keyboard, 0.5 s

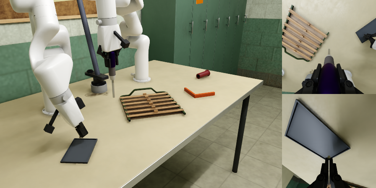R -237 451 771, 32 94 12, -62 11 78, 2. L -132 229 977, 2 100 5, -66 5 -75, 36. Camera 512, -1 37 93, 100 2 0

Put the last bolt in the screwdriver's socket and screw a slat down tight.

R> d10 r1 w33 k6 q40 l13 x2 L> a37 f13 s25 k3 e1 l1 x36
